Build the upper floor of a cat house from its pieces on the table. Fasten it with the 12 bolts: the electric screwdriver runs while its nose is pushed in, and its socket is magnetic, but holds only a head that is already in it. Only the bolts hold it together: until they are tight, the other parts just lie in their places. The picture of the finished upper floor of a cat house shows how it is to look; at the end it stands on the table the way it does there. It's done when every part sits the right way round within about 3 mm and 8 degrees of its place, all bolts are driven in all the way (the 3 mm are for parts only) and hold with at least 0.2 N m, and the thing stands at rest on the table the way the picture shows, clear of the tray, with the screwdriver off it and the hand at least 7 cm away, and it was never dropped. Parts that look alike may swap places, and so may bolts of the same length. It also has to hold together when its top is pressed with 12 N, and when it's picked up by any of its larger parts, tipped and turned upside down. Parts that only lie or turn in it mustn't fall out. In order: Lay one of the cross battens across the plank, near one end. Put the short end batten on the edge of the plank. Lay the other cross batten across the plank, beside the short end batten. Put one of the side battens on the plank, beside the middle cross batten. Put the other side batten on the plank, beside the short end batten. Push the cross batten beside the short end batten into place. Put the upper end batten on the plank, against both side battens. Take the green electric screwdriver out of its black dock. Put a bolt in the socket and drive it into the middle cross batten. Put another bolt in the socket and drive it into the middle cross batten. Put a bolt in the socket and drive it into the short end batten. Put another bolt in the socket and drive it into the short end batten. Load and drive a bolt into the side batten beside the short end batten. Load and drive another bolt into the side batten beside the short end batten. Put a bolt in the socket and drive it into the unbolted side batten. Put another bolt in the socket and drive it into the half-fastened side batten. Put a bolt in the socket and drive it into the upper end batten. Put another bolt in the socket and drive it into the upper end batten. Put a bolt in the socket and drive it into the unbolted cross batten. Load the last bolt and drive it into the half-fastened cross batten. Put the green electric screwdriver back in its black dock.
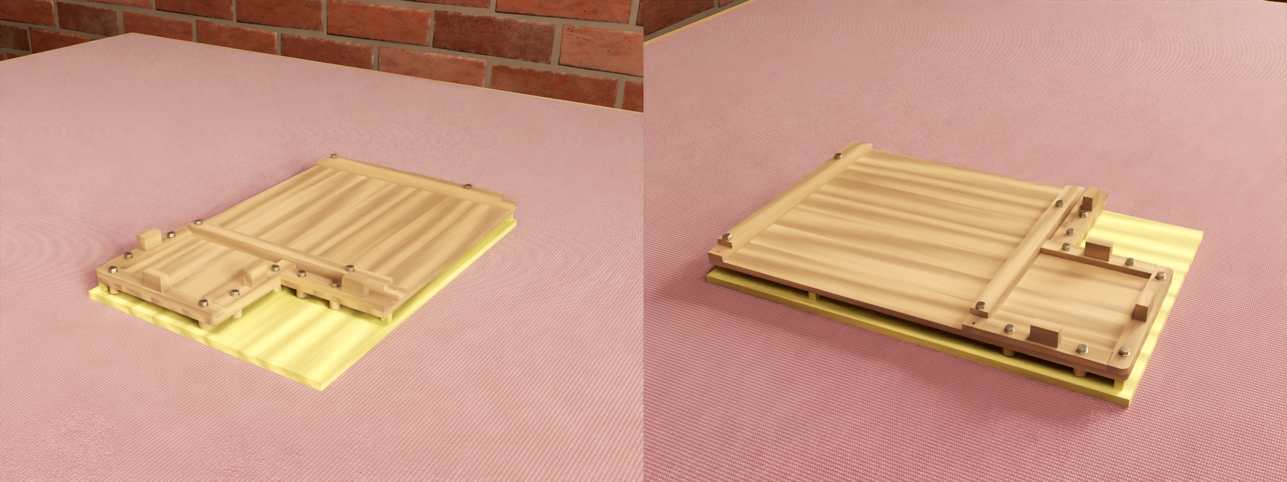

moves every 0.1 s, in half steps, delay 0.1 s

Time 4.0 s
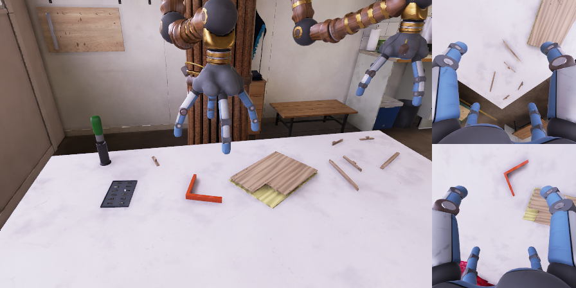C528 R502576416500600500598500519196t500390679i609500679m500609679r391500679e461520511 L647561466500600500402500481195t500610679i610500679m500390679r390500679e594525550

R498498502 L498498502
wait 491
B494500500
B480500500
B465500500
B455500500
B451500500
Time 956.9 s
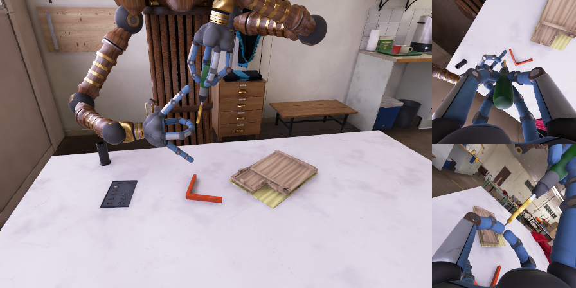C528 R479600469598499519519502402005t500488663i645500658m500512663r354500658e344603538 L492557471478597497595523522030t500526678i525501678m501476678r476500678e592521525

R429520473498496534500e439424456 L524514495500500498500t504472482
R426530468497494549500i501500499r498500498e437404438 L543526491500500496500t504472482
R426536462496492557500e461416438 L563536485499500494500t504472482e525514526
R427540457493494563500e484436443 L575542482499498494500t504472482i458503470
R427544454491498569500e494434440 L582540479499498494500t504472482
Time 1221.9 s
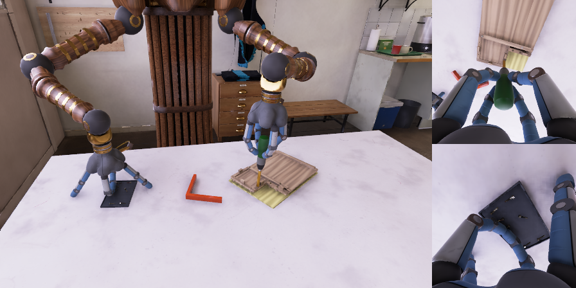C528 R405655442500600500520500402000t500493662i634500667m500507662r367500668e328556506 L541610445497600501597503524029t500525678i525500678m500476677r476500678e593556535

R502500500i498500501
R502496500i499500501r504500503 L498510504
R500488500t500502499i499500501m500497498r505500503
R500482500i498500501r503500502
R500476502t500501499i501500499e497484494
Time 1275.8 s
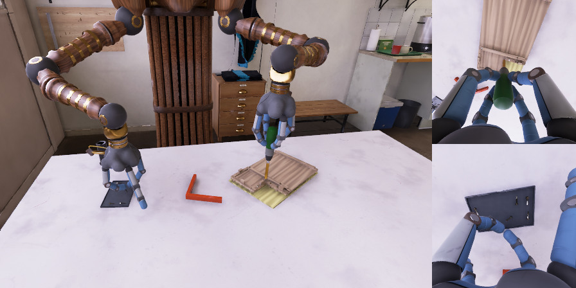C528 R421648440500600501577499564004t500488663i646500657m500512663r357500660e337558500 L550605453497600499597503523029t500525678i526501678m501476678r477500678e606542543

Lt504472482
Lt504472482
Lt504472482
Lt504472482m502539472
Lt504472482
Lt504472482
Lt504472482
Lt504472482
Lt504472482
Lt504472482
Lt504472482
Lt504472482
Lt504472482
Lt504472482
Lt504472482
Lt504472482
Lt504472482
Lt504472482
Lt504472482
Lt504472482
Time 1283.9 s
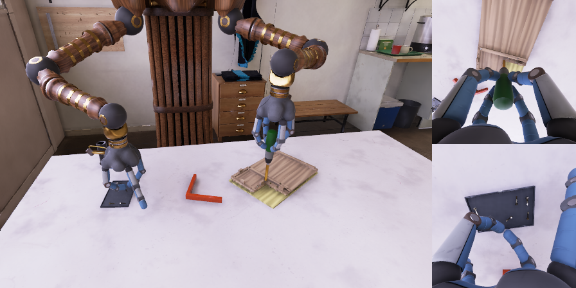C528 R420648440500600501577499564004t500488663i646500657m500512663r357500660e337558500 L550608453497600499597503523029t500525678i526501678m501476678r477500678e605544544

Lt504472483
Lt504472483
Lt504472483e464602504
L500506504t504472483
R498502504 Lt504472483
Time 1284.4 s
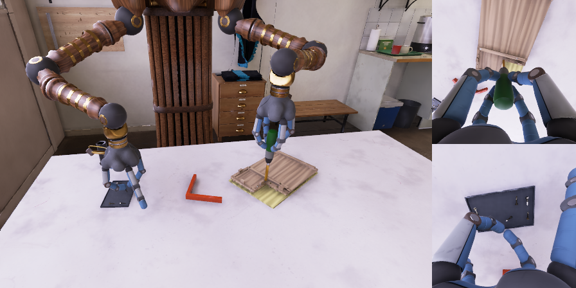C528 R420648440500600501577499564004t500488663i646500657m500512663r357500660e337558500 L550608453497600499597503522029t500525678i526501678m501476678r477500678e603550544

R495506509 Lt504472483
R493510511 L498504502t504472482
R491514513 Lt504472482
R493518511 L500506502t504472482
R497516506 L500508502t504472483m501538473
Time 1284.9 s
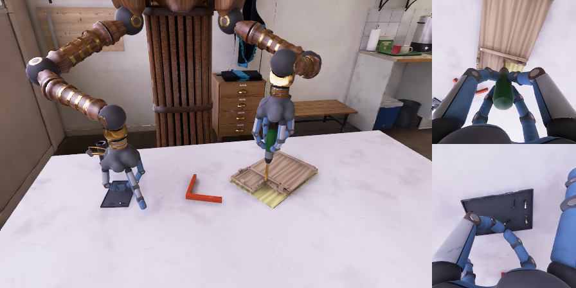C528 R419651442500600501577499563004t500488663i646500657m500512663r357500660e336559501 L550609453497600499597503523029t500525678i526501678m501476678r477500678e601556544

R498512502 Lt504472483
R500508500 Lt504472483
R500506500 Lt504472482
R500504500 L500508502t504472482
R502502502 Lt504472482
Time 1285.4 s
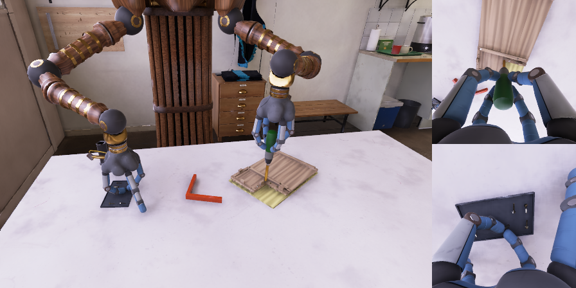C528 R419654442500600501577499563004t500488663i646500657m500512663r357500660e336561502 L550609453497600499597503523029t500525678i526500678m501476678r477500678e601556544

Lt504472483
Lt504472483
Lt504472483
L500508504t504472483
Lt504472483
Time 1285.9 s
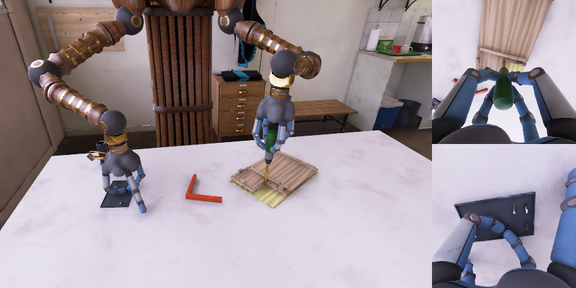C528 R419655442500600501577499563004t500488663i646500657m500512663r357500660e336561502 L550609453497600499597503523029t500525678i526500678m501476678r477500678e601556544

Lt504472483
R500500500 Lt504472483
R500502500t500503500m500497500r497500497 Lt504472482
Rt500504500m500496500 Lt504472482
Rt500504501m500496501 L500508502t504472482
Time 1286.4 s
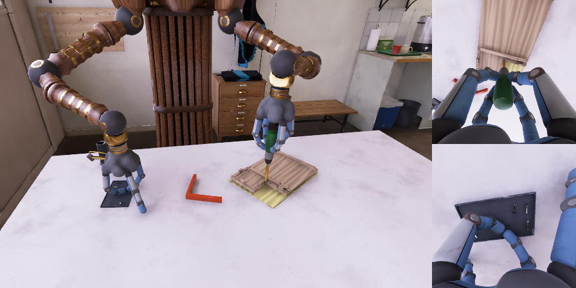C528 R419655442500600501577499563002t500489662i646500657m500511662r357500660e336561502 L550609453497600499597503523029t500525678i526500678m501476678r477500678e601556544

Rt500499500m500499500 Lt504472482
Rt500502498i497500502m500496497r498500498 Lt504472483
Rt500505497i493500506m500493495r502500502 Lt504472483
Rt500506497i492500506m500492495r506500505 L498508502t504472483
Ri492500506r508500506 Lt504472483
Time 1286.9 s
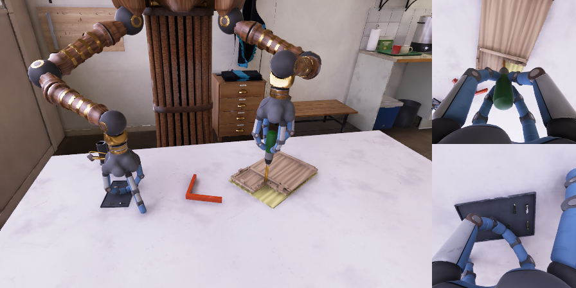C528 R419655442500600501577499563000t500492662i643500660m500508662r359500662e336561502 L550609453497600499597503523029t500525678i526500678m501476678r477500678e601557544

Ri492500506r508500506 Lt504472483
Ri492500505r506500504 Lt504472483
Ri492500505r507500505 Lt504472483
Ri492500505 Lt504472483
Ri492500505m500492494r507500505 L500508502t504472483
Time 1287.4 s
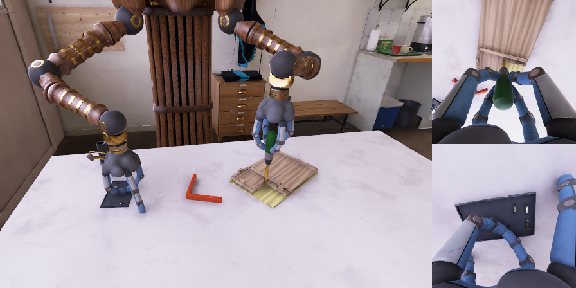C528 R419655442500600500577499563000t500493662i633500667m500508663r365500667e336561502 L550610453497600499597503523029t500525678i526500678m501476678r477500678e601557544

Ri492500505r505500503 Lt504472482
Rt500504497i492500505m499493495 Lt504472483
Rt500503498i492500505m499495496 Lt504472483
R498502502t500502498i492500505m499496497r502500501 Lt504472482
R500496502r500501500e503492492 L500508504t504472483
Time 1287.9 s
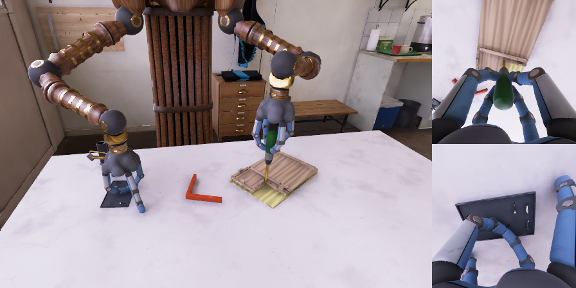C528 R419655442501600500577499563000t500493662i631500668m500507662r368500669e336561502 L550610453497600499597503523029t500525678i526500678m501476678r477500678e601557544

R500488502m500497497r498500499 Lt504472483
R500480502i495500503m500497498r496500497 Lt504472483
R500474502t500501499i500501500r494500495 Lt504472483
R498476502i503500498m500498498r494500496 Lt504472483
R498482502i505500497 Lt504472483
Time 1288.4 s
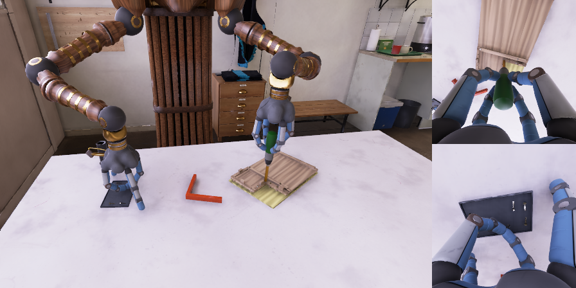C528 R419651442500600500577499564000t500493662i624500673m500507662r370500670e335559501 L550610453497600499597503523029t500525678i526500678m501476678r477500678e601557544

R500490502r493500495 L498508502t504472482
Ri504500498r495500496 Lt504472482
Rr496500497 Lt504472483
Ri502500499 Lt504472483
Ri501500499 Lt504472483
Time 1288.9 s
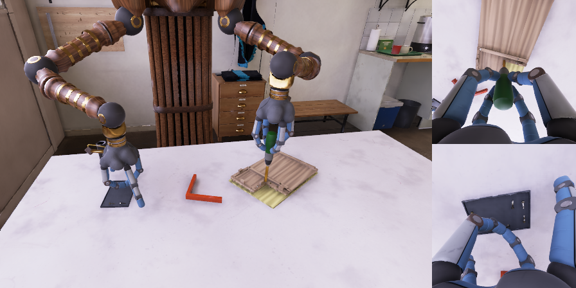C528 R419648442500600500577499564000t500493662i631500669m500508662r365500667e335558501 L550610453497600499597503523029t500525678i526500678m501476678r477500678e601557544

Rr498500498 L500508504t504472483
Ri501500499 Lt503472483i456506466m510539473r531494482
L498508502500502502500t503473483i459511467m518538473r533488481
Lt503474484i461514468m521538473r534485481
Lt502473483i466514475m520539472r534486480
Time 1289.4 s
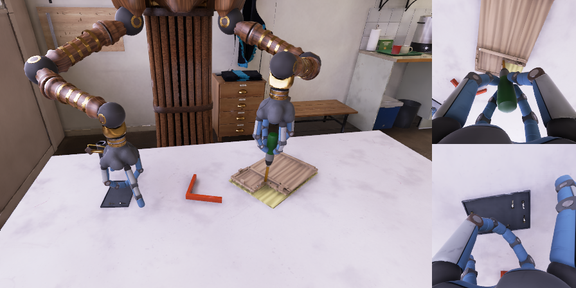C528 R419648442500600501577499564000t500493662i632500668m500507662r365500667e335558501 L550610453498600499597503524027t500524677i518492676m487477677r472508678e601557545

Lt502473483
Lt502473483i463512474m516539472r533488480
Lt502473482i460506472m507539472r530494481
Lt503473483i457501472m500539473r527499483
Lt503473483i456499471m497539473r525501484
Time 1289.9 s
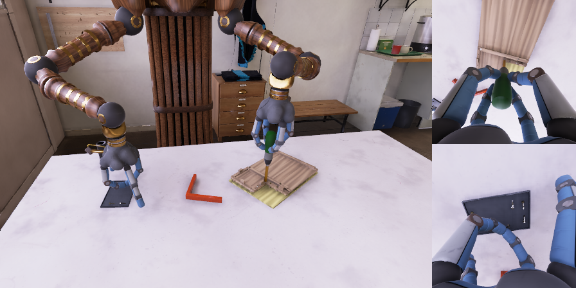C528 R418648442500600500577499563000t500493662i632500668m500507662r367500668e335558501 L550610453497600500597503523028t500524677i528505679m509476677r480495676e601557544

Lt503473483i456498471m496539473r525502484
Lt503473483r525502484
Lt503473483m497539473r525502484
Lt504473483i456498471
Lt504473483m497539472r526502483
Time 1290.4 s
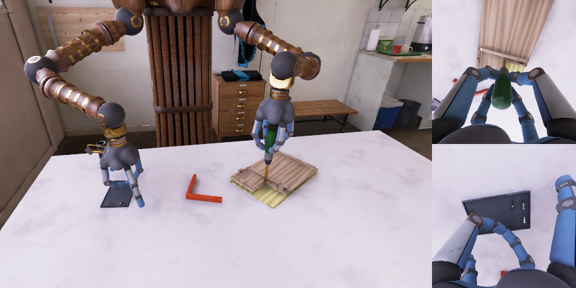C528 R419648442500600501577499564000t500493662i632500668m500507662r367500668e335558501 L550610453496600500597503523029t500524677i527503678m506476678r479497677e601557544

Rm500498499 Lt504473483r526503483
Lt504473483i457498471m497539472
Lt504473483
Lt504473483
Lt504473483r527502483
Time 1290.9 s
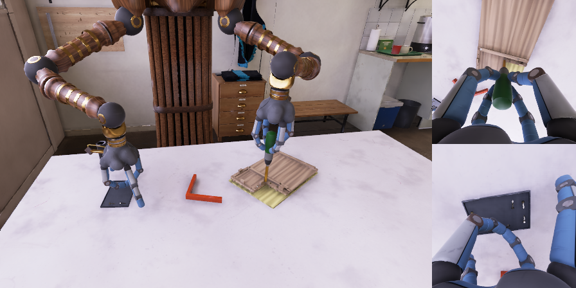C528 R419648442500600501577499564000t500493662i632500668m500507662r367500668e335558501 L550610453496600500597504523029t500524677i527502678m504476678r478498677e601557544

Lt504473483i457498472
Lt504473483m498539472
Lt504473483r528503483
Lt504473483
Lt504473483
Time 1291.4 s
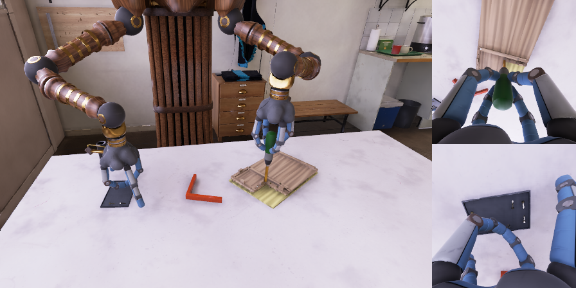C528 R419648442500600501577499564000t500493662i632500668m500507662r367500668e335558501 L550610453497600499597504522029t500524677i526501678m502476678r477499677e601557544

Lt504473483r529502482
Ri501500500 Lt504473483
Lt504473483
Lt504473483
Lt504473483
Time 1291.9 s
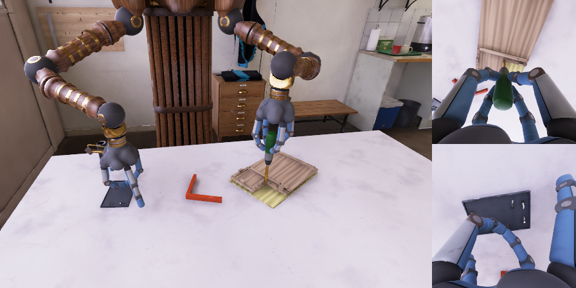C528 R419648442500600501577499564000t500493662i634500667m500507662r367500668e335558501 L550610453497600499597504522029t500525678i526500678m501476678r477500678e601557544

Ri500500499 Lt504473483
Lt504473483
Ri500500499 Lt504473483
Lt504473483
Lt504473483
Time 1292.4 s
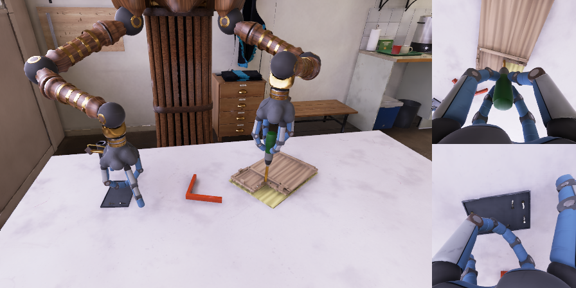C528 R419648442500600501577499564000t500493662i633500667m500507662r367500668e335558501 L550610453497600499597504522029t500525678i526500678m501476678r477500678e601557545

Ri500500501 Lt504473483
Lt504473483
Lt504473483
Lt504473483r529501481
Lt504473483i459499472
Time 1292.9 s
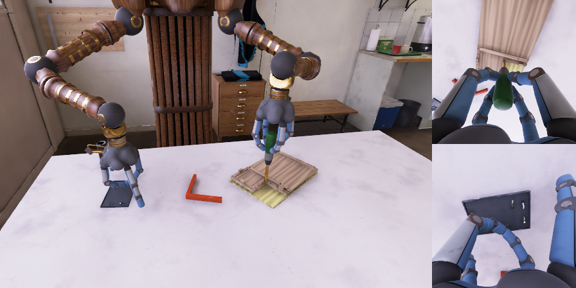C528 R419648442500600501577499564000t500493662i634500667m500507662r367500668e335558501 L550610453497600499597504522029t500525678i526500678m501476678r477500678e601557545

Lt504473483m500540472
Lt504473483
Lt504473483
Lt504473483
Lt504473483
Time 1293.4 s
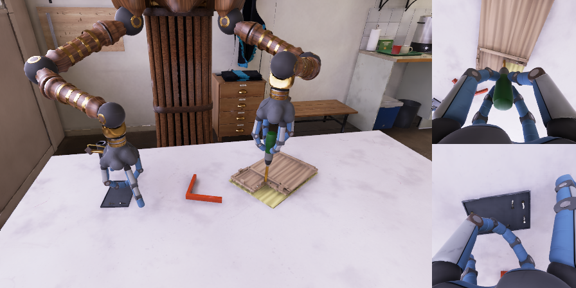C528 R419648442500600501577499564000t500493662i633500668m500507662r367500668e335558501 L550610453497600499597504522029t500525677i526500678m501476678r477500678e601557545

Lt504473483
Lt504473483
Lt504473483m500540472
Lt504473483
Lt504473483
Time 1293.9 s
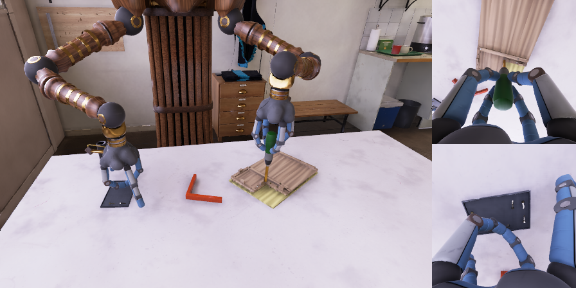C528 R419648442500600501577499564000t500493662i633500668m500507662r367500668e335558501 L550610453497600499597504522029t500525677i526500678m501476678r477500678e601557545

Lt504473483
Lt504473483r530501481
Lt504473483
Lt504473483
Lt504473483
Lt504473483
Lt504473483
Lt504473483
Lt504473483
Lt504473483
Lt504473483
Lt504473483
Lt504473483
Lt504473483
Lt504473483i459499473
Lt504473483m499540471
Lt504473483
Lt504473483
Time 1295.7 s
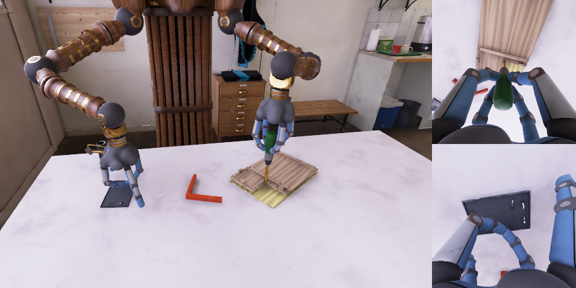C528 R419648442500600501577499564000t500493662i633500668m500507662r367500668e335558501 L550610453497600499597504523029t500525677i525500678m501476678r477500678e601557545

Lt504473483
Lt504473483
Lt504473483m501540471
Lt504473483
Lt504473483
Lt504473483r530500481
Lt504473483
Lt504473483
Lt504473483
Lt504473483
Lt504473483i460500473
Lt504473483r530499481
Lt504473483
Lt504473483
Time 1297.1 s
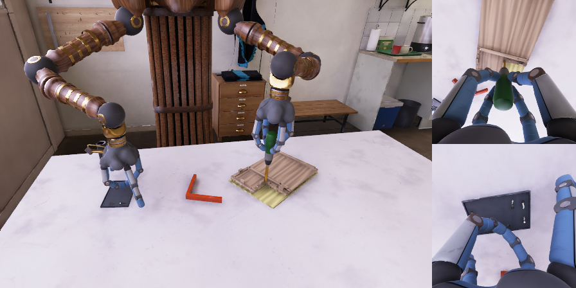C528 R419648442500600501577499564000t500493662i633500668m500507662r367500668e335558501 L550610453497600499597504523029t500525677i525500678m500476678r476500678e601557545

Lt504473483
Lt504473483
Lt504473483
Lt504473483
Lt504473483
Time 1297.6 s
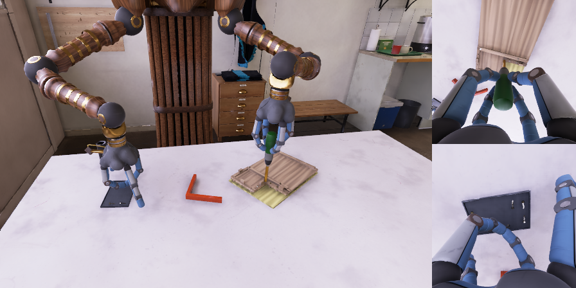C528 R419648442500600501577499564000t500493662i633500668m500507662r367500668e335558501 L550610453497600499597504523029t500525677i525500678m500476678r476500678e601557545

Lt504473483
Lt504473483
Lt504473483
Lt504473483
Lt504473483i460501474
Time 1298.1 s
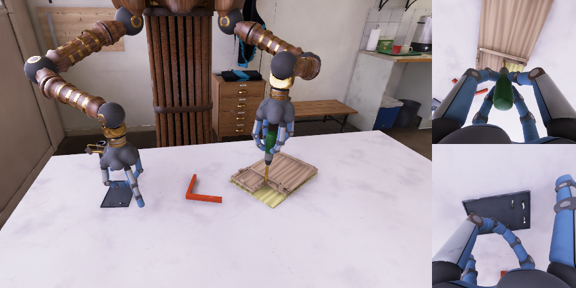C528 R419648442500600501577499564000t500493662i633500668m500507662r367500668e335558501 L550610453497600499597504523029t500525677i525500678m500476678r476500678e601557545

Lt504473483
Lt504473483
Lt504473483
Lt504473483
Lt504473483
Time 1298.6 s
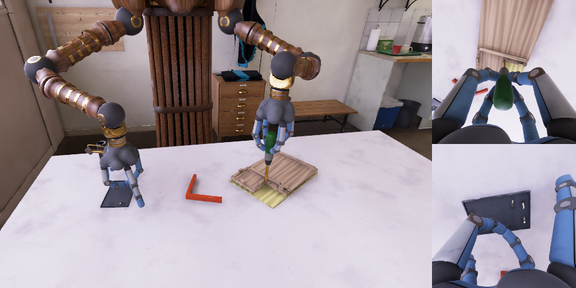C528 R419648442500600501577499564000t500493662i633500668m500507662r367500668e335558501 L550610453497600499597504523029t500525677i525500678m501476678r476500678e601557545

Lt504473483
Lt504473483
Lt504473483
Lt504473483
Lt504473483r530499481
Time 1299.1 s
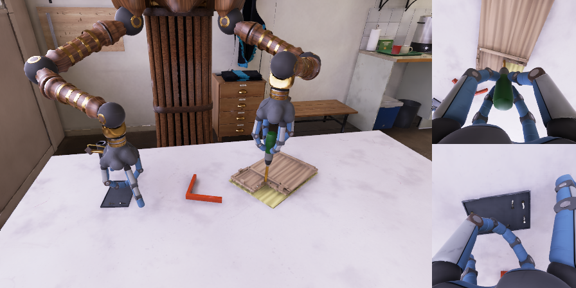C528 R419648442500600501577499564000t500493662i633500668m500507662r367500668e335558501 L550610453497600499597504523029t500525677i525500678m501476678r476500678e601557544

Lt504473483
Lt504473483
R502494502 Lt504473483
R511486505 L500506502t504473483
R521474510 L502504504t504473483
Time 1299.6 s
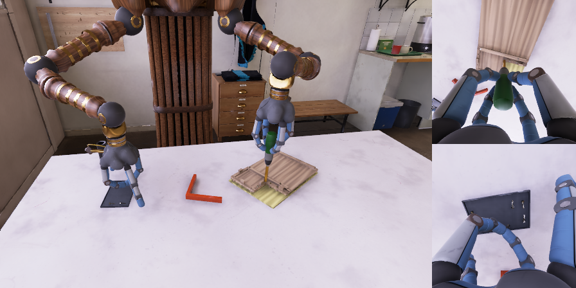C528 R419648442500600501577499563000t500493662i633500668m500507662r367500668e335557501 L550610453497600499597504523029t500525677i525500678m501476678r476500678e601557544

R532460517 L507500505500500502500t504473484
R543446522502502500500 L513500507499500508500t504473483
R551438525504508496500 L523500508496500517500t504473483i459500473
R553440527509516489500e517492486 L533502511494500523500t504473483e516520540
R553452525516526482500 L541506512495500527500t504473483
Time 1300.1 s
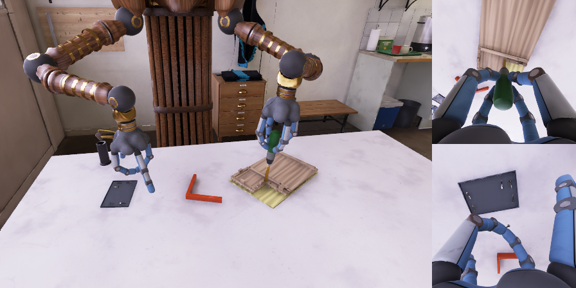C528 R430635447503600502580496560000t500493662i633500668m500507662r367500668e337554498 L553609454488599498597512522029t500525678i525500678m501476678r477500678e603559548

R548464521522538476500 L543510511493500529500t504473483i460500473
R542474520525544469500 L543512509493500529500t504473483i459500473
R540476518529546467500 L541514510495500529500t504473483
R540480518533548466500e499558532 L537514508495500527500t504473483
R542480520537550466500 L531510509494500523500t504473483i460500473
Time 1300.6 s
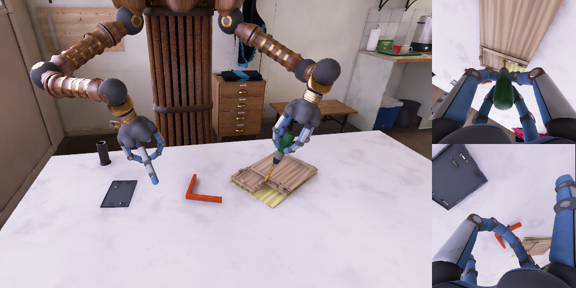C528 R443626453528595516591468526000t500493662i633500668m500507662r367500668e338563502 L563611456464593493591537521029t500525678i525500678m501476678r476500678e606568561

R545478523541550467500 L523504508496500517500t504473483
R545480525543546469500 L513492507497500510500t504473483i459499473
R543482524543540471500e512560537 L503474506t504473483i459499472m500540470
R543484522543538471500 L492460505t504473483e507482493
R547484521547538471500 L483446506t504473483i458499471
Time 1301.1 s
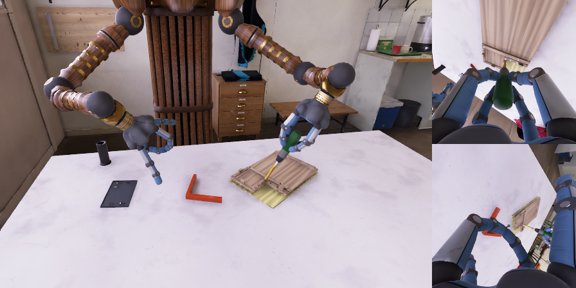C528 R458619459566570529575444463000t500493662i633500668m500507662r367500668e339580513 L568610457451587490585550520029t500525678i525500678m501476678r476500678e607572566

R547482523551536470500 L471432509t504473483
R545482523553534470500 L457422511500500502500t504473483i459499472e506474483
R543482524555530472500e532564551 L445422512t504473483
R543482526553526472500 L437430511502500498500t504473483
R545482523553522472500 L431438509504500496500t504473483i458499471
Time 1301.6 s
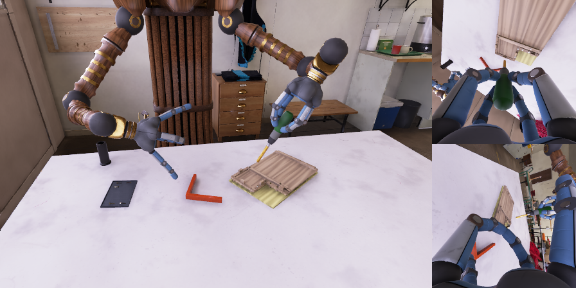C528 R471613465588537530544458421000t500493662i633500668m500507662r367500668e346598526 L559593459451587490585549520029t500525678i525500678m501476678r476500678e609565564

R547482523555520472500e546556553 L421440512504502496500t504473483e494466458
R543480522552518474500 L415444515505502493500t504473483i459499472r531499480
R532480519540514478500 L411450516505502489500t504473483
R522480516527510485500m500499499 L409452518505502489500t504473483e482462446
R513482511515506492500 L412454519503502490500t504473483
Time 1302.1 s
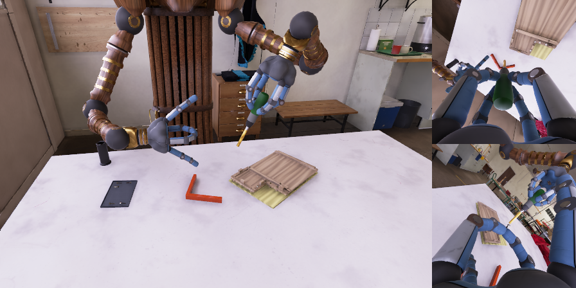C528 R484606470598500521521496402000t500493662i633500668m500507662r367500668e357613542 L534576463459591494589541521029t500525678i525500678m501476678r476500678e607556553

R505486506506502495500 L412454519503502490500t504473483
R500492504 L411452515503500490500t504473483e469454439
R500496502 L409452514501500490500t504473483
L406452520501500490500t504473483i458499471e459448436
R498498502 L410454522499500490500t504473483e464434442
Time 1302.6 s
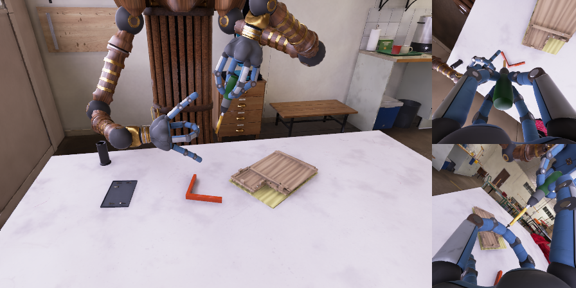C528 R485603471598496519519500402000t500493662i633500668m500507662r367500668e359615544 L510564467470595496593530522029t500525678i525500678m501476678r476500678e600543537

L422458518499500490500t504473483i459499472e473416455
L439466515499500494500t504473483
L461476510500500496500t504473483e479466476
L479490506t504473483
L492494503t504473483
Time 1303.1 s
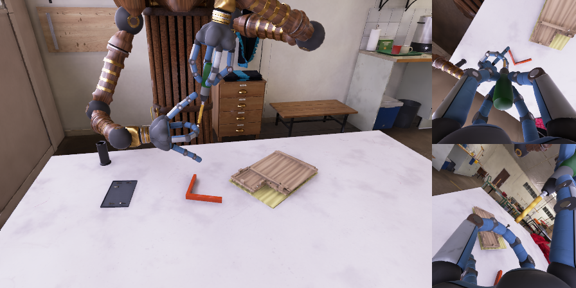C528 R485603471598496519519500402000t500493662i633500668m500507662r367500668e359615544 L493556471478597496595522522029t500525678i525500678m501476678r476500678e591526525

L498496502t504473483
Lt504473483
Lt504473483r531500480
Lt504473483
Lt504473483
Lt504473483
Lt504473483
Lt504473483
Lt504473483
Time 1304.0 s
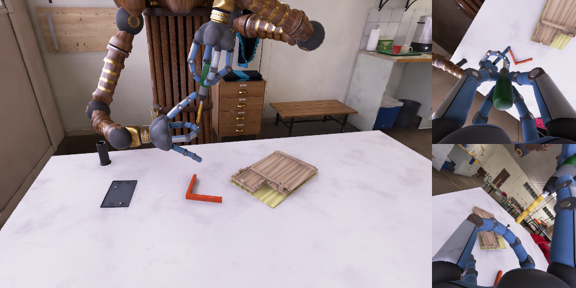C528 R485603471598496519519500402000t500493662i633500668m500507662r367500668e359615544 L492556471477597496595523522029t500525678i525500678m501476678r476500678e591526524

Lt504473483
Lt504473483
Lt504473483
Lt504473483
Lt504473483
Lt504473483
Lt504473483
Lt504473483
Lt504473483
Lt504473483
Lt504473483
Lt504473483
Lt504473483i458498471
Lt504473483
Lt504473483i459498472
Lt504473483
Lt504473483
Lt504473483
Lt504473483
Lt504473483
Lt504473483m500540471
Lt504473483
Lt504473483
Lt504473483i458499471
Lt504473483
Lt504473483i459499472
Lt504473483m500541470
Lt504473483
Lt504473483
Lt504473483m501540471
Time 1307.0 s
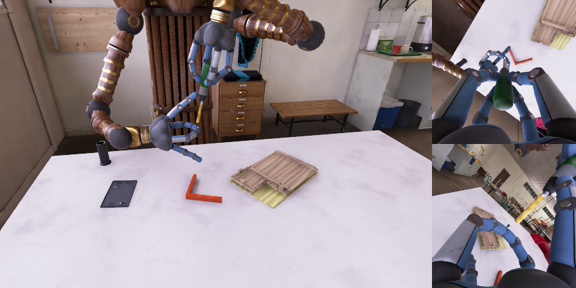C528 R485603471598496519519500402000t500493662i633500668m500507662r367500668e359615544 L492556471477597496595523522029t500525678i525500678m500476678r476500678e591526524

Lt504473483r532499480
Lt504473483m501541470
Lt504473483
Lt504473483m500540471
Lt504473483
Lt504473483
Lt504473483m501541470
Lt504473483
Lt504473483
Lt504473483m500540471
Lt504473483
Lt504473483
Lt504473483m501541470
Lt504473483
Lt504473483
Lt504473483
Lt504473483
Lt504473483
Lt504473483
Lt504473483
Lt504473483r532498479
Lt504473483
